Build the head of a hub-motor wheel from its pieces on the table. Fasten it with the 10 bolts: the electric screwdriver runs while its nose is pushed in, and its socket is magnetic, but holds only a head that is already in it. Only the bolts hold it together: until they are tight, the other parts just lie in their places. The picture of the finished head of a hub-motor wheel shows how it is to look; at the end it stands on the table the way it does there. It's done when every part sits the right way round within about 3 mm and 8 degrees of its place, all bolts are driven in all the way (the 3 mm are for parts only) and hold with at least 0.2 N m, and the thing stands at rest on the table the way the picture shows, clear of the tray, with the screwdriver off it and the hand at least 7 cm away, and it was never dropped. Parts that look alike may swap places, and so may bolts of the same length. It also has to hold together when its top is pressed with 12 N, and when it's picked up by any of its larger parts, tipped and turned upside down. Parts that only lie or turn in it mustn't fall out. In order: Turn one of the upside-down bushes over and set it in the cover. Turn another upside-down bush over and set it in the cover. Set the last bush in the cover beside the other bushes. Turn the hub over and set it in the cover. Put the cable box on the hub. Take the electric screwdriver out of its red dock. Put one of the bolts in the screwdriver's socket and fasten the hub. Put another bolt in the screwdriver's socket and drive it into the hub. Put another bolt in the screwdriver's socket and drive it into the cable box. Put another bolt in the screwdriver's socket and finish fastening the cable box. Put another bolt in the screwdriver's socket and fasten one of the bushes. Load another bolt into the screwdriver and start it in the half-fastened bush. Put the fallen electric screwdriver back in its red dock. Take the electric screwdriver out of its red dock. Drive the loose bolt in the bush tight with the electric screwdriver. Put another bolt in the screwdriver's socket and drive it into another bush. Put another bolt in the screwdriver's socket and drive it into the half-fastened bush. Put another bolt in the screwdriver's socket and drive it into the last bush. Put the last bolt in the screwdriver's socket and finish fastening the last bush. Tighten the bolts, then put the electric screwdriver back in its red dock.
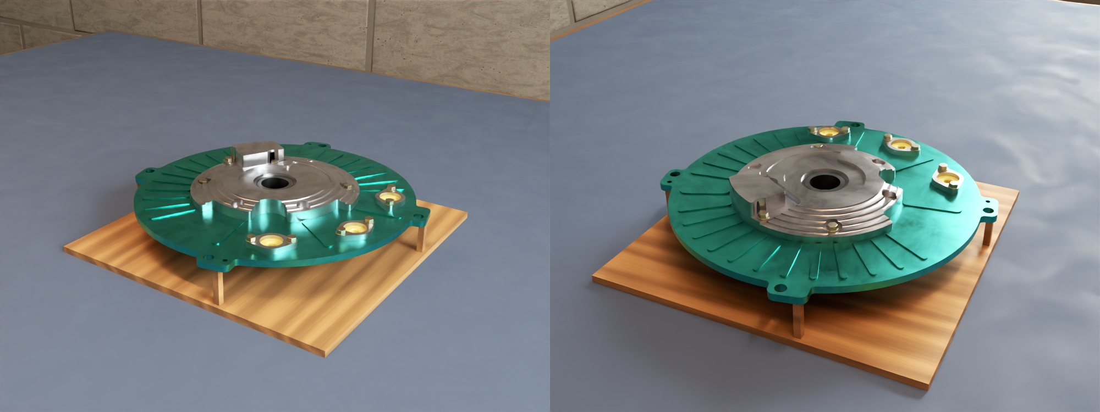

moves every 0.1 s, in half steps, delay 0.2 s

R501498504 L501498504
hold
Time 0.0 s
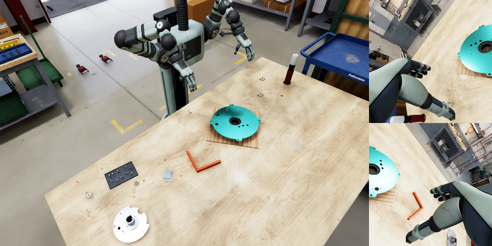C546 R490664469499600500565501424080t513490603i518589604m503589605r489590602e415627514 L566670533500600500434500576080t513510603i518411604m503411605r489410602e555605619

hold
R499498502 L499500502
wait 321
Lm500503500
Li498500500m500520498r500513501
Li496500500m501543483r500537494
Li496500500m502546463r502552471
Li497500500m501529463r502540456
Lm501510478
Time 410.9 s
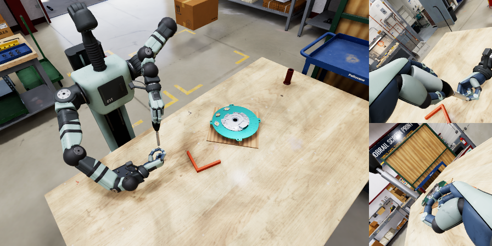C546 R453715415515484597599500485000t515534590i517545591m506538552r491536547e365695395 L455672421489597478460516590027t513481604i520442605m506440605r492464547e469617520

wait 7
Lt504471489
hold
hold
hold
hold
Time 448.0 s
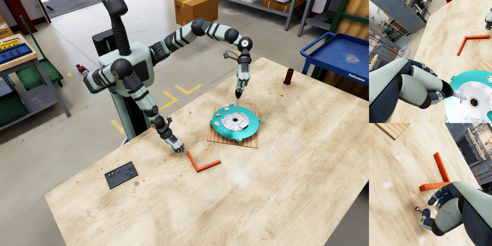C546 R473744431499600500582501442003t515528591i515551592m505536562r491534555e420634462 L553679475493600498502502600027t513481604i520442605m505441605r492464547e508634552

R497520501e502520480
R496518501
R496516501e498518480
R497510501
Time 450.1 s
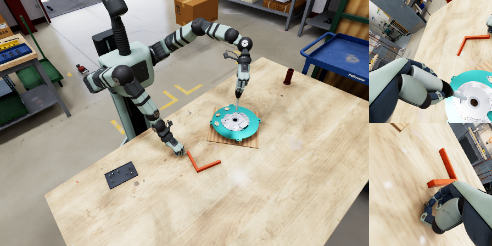C546 R473750431499600500582501442000t515534589i516546590m505536556r491534550e421639458 L553679475493600498502502600027t513481604i520442605m505441605r492464547e508633552

Rm500500502r500500501
Rm500500503r500500502
Rt500501500
Rt500503499i500498500
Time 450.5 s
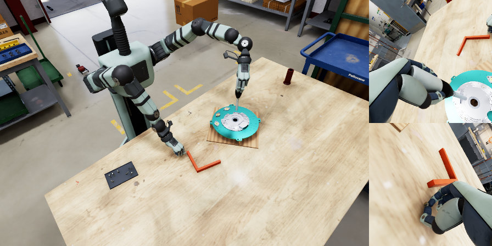C546 R473750431499600500582500442000t515533590i516546591m505537557r491535550e421639458 L553679475493600498502502600027t513481604i520442605m505441605r492464547e508633552

Rt501505497i501496498m500500499r500500499
Rt501505497i501495498m500500497r500500498
Rt500504498i500496498
Rt500503499i500497499r500501498
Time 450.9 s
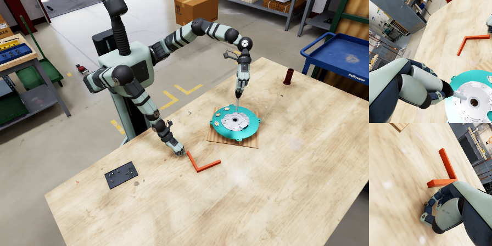C546 R473750431499600500582500442000t515534589i516546590m505537557r491535551e421639458 L553679475493600498502502600027t513481604i520442605m505441605r492464547e508633552

Rm500500499
Rt500502500i500498499
Rm500500501r500499501
Rm500500502r500499502
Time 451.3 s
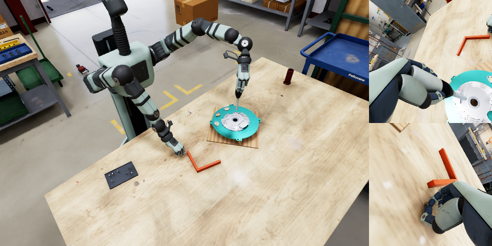C546 R473750431499600500582500442000t515534589i516546591m505537555r491536548e421639458 L553679475493600498502502600027t513481604i520442605m505441605r492464547e508633552

Rt501504499i501497499
Rt501504498i501496498 Li498514496
Rt501505498i501495498
Ri501494497
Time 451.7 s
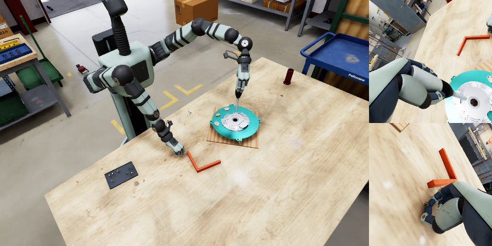C546 R473750431499600500582500442000t515534590i516546591m505537556r491535550e421639458 L553679475493600498502502600027t513481604i520442605m505441605r492464547e508633552

Rt501506497m500500499r500500499
Ri501493496
Ri501494497
Rt500502499i500497498
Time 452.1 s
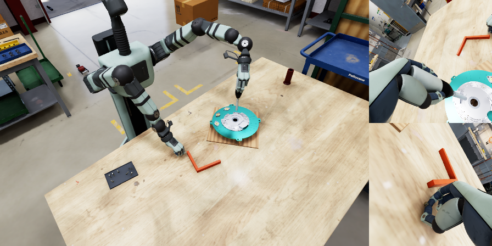C546 R473750431499600500582500442000t515535589i516545591m505537556r491535550e421639458 L553679475493600498502502600027t513481604i520442605m505441605r492464547e508633552

Ri500497499m500500501r500500501
Rm500500502
Rt501503499r500500502
hold
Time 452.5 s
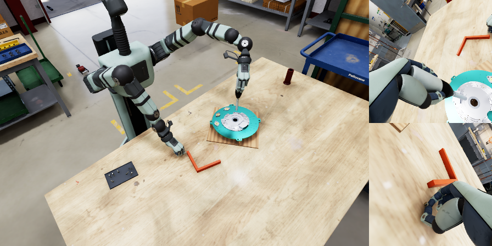C546 R473750431499600500582500442000t515534589i516545591m506537557r491535550e421639458 L553679475493600498502502600027t513481604i520442605m505441605r492464547e508633552

Rm500500501
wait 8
R496496501 L496492501
R496490501 L496486501
R497476503503502497500i501497498 L493480502
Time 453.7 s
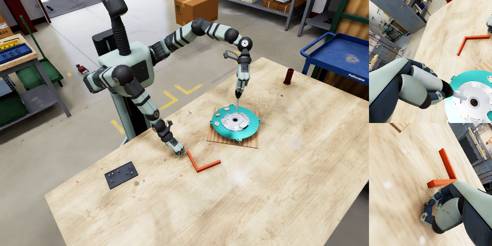C546 R473750431499600500582501442000t515534589i516545591m506537558r491535551e420639458 L553679475493600498502502600027t513481604i520442605m505441605r492464547e508633552

R497462503506502494500i501496498 L487474502499498502500
R496452505509500490500t501504498i501495497 L479468500
R498444506514500488500t501505498m500500499r500500499 L472462497498498499500
R501444504520502485500i501494497 L466462495498498499500
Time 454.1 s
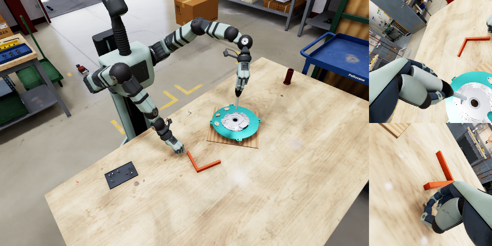C546 R473745432501600502581500442000t515534590i516545591m506537558r491535551e418636458 L552676475492600498502502600027t513481604i520442605m505441605r492464547e507632552

R503448505523502480500t501506497i501494496m500500498 L461468496497496501500
R503458509524502478500t501507497i501493496r500500499 L458474493
R503466511526502479500t501508496i501492495m500500498r500501498 L459474491497498503500e497494503
R503470511526502479500 L460476493499496504500
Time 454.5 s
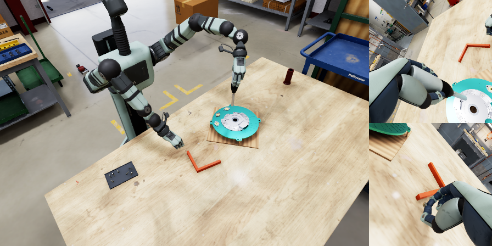C546 R474734434513598516581499441000t515534590i516545591m506537557r491535550e408629454 L545669474492600496500504600027t513481604i520442605m505441605r492464547e505628555

R505474512526502477500t501509495i501491494 L460480493499496502500
R504476514526500477500i498491493m500501499r500500499 L454478491497498501500
R502478513526500479500t502510494i499490493 L453480491497496503500
R504480514526502479500m500501498r500500499 L453482491497496503500
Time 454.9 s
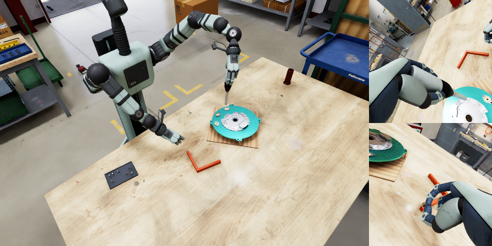C546 R476726437531588536579497439000t515535590i518545591m506537555r491536549e397631444 L536664471490599495497505600027t513481604i520442605m505441605r492464547e503625558

R506480515526502479500 L454486491497496501500
R506484513526502479500i502490493 L456486494497496501500
R506484513528502478500r500501499 L456484494497498503500
R504484514528500478500 L454484493497498503500
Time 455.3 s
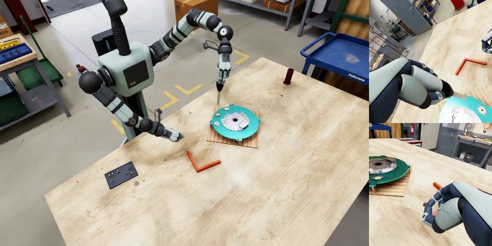C546 R478722440542576550578497438000t515535590i516545591m506538553r491536548e392635439 L527661469489599493494507600027t513481604i520442605m505441605r492464547e503624561

R504484514526500479500 L452486493497496501500
R504486514526502479500 L452488493497496501500
R505486516526502479500 L454486493497498503500
R505486516526500479500 L456486492497498503500
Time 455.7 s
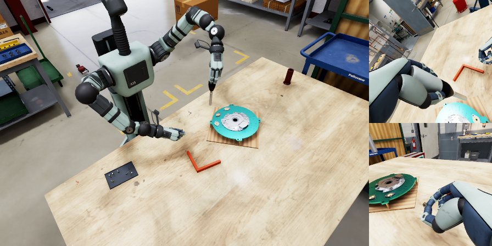C546 R480718444553556563577498437000t515535590i516545591m506538553r491537547e387643433 L518659467487599490492509599027t513481604i520442605m505441605r492464547e502622563

R508486515526500479500 L458488493499496504500
R508488515528502480500 L454490493499496502500
R507488517528502480500 L452490493497496501500
R510490520526500479500 L452490493497496503500e500500494
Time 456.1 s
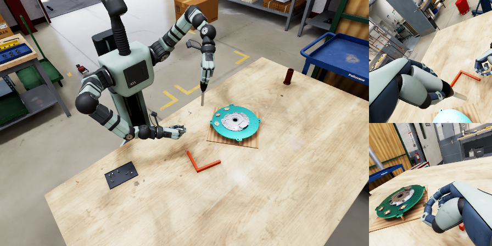C546 R482714447561533572577498436000t515535590i516545591m506538553r491537547e385653429 L508656465485598488489510599027t513481604i520442605m505441605r492464547e500621564

R512492521526500479500 L456490494
R513492523526500479500 L464492495497498501500
R513490525525500481500 L470494495497498501500
R512490523522500484500 L478494497
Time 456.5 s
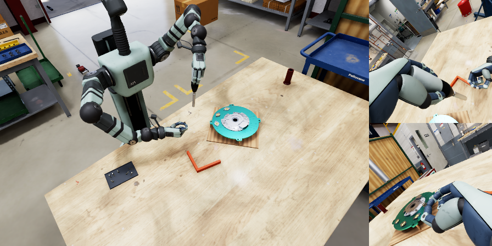C546 R485711451565505576576500435000t515535590i516545591m506538553r491537547e387667426 L497655463484598486486511598027t513481604i520442605m505441605r492464547e499620563

R513490519517500487500 L487496500
R510492514509500490500t503510495 L493498502
R507496511506500494500
hold
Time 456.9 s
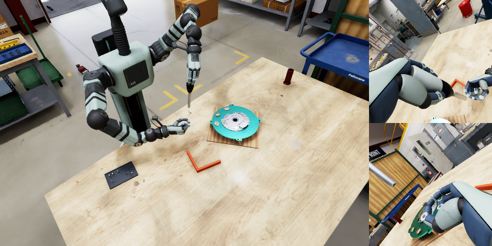C546 R488708455564487576576501435000t515535590i516545591m506538553r491537547e390674427 L493654462483598485485512598027t513481604i520442605m505441605r492464547e499619563

L497496503500498500500
hold
L497496501
hold
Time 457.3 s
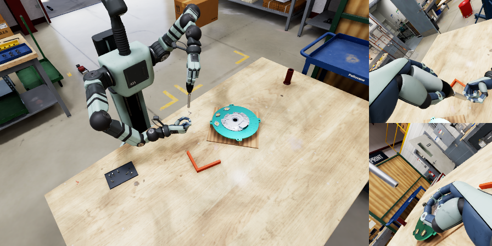C546 R489708457564483575576501435000t515535590i516545591m506538553r491537547e391676427 L493655462483597485484512598027t513481604i520442605m505441605r492464547e498619563

hold
hold
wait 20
Ri502490492
hold
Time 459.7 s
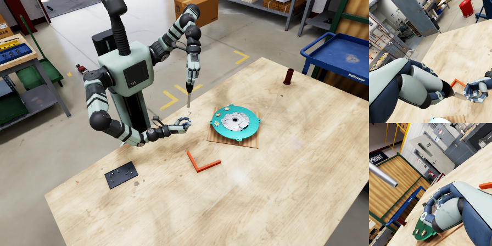C546 R489708456564483575576501435000t515535590i516545591m506538553r491537547e391676427 L493655462483597485484512598027t513481604i520442605m505441605r492464547e498619562

hold
L497502501498504499500
Ri502490493 L496506501498506499500
L494512498501510498500
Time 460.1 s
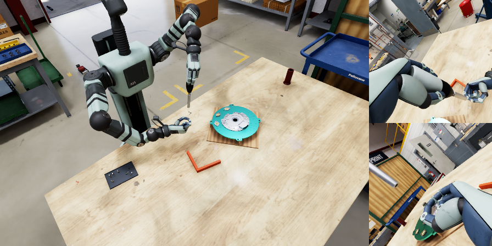C546 R489708456564483575576501435000t516534590i516545591m506538553r491537547e391676427 L493655462483597485484512598027t513481604i520442605m505441605r492464547e498619562

L493518496501514498500
Ri502490492 L494524492499518497500
L494524492499518497500
L496522494499516497500
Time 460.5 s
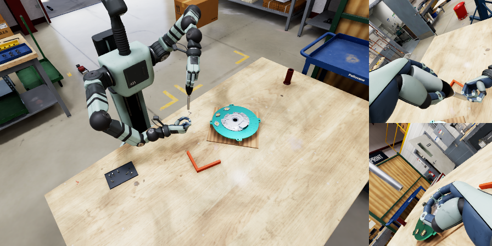C546 R489708456564484575576501435000t516535590i517545591m506538553r491537547e391676427 L492658461483598487492512599027t513481604i520442605m505441605r492464547e500621562

Ri502490493 L495518496499514497500
L494512498499510497500
L496504501501506498500
Ri502490492
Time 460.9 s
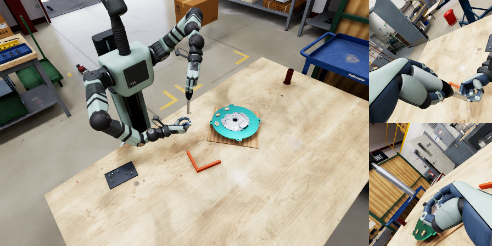C546 R489708456564484575576501435000t516535590i516545591m506538553r491537547e391676427 L492664459483598488505513599027t513481604i520442605m505441605r492464547e502623560

L497498501500502500500
hold
hold
hold
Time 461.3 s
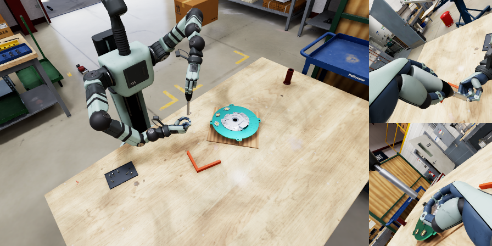C546 R489708456564483575576501435000t516535590i516545591m506538553r491537547e391676427 L491665459484598489508513599027t513481604i520442605m505441605r492464547e502624559

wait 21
Rt501509495
hold
hold
hold
L501500503501498503500
L504504501503498505500
L509510499504498508500
L514514496505496510500
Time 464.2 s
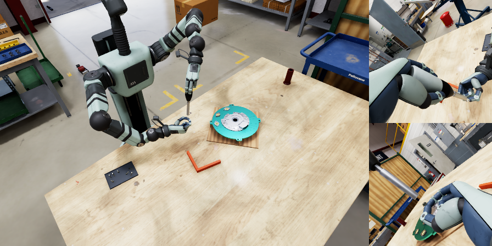C546 R489708456564483575576501435000t516535590i516545591m506538553r491537547e391676427 L492665459483598489508512599027t513481604i520442605m505441605r492464547e502624559

L511514497504496508500
R499496502 L504510499
L499504502499500502500
L497502503
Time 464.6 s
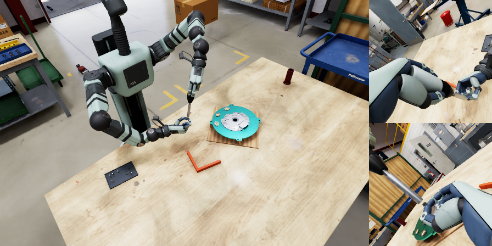C546 R489708456564484575576501435000t516535590i516545591m506538553r491537547e391676427 L494668458477597492505509599027t513481604i520442605m505441605r492464547e504626557

L495502503
R497498501 L494500500t504472490
hold
L496498499
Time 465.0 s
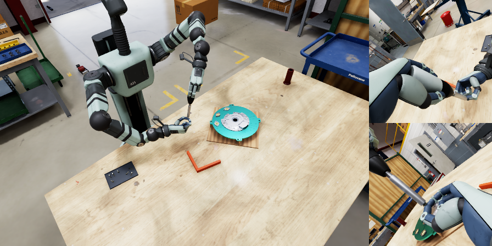C546 R489708457564484575576501435000t516535590i516545591m506538553r491537547e391676427 L494669458476597492504510599027t513481604i520442605m505441605r492464547e504626557

L496498499
hold
L494498498503504499500
L491498495504510495500t502471490
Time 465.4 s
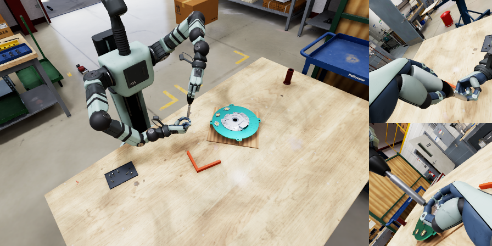C546 R489708456564483575576501435000t516535590i516545591m506538553r491537547e391676427 L494669457476597492504509599027t514481604i520442605m505441605r492464547e504626557

L489498494504514495500
L489498494504514495500
L491496495504514495500
L493496496504514495500
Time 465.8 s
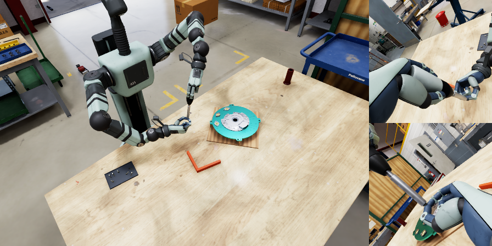C546 R489708456564483575576501435000t516535590i516545591m506538553r491537547e391676427 L492669456479598497513506599027t513481604i520442605m505441605r492464547e502625552

L494496494504514495500
L494496494504514495500
Rt501509495 L494496498i497514496
hold
